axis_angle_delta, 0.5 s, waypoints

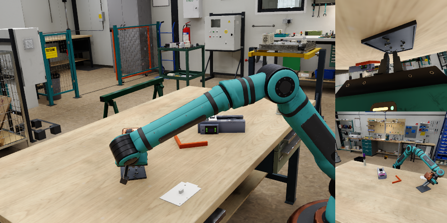R 828 388 794, 32 -71 -63, 90 43 -2, 11. Base. Camera 182 1325 1361, 45 -84 -30, -89 -45 -5

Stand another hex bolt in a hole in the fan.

position: 0.5 -0.3 -1.7; rotation: 0.39 -0.76 0.52 0.6
base: 0.0 0.0 0.0
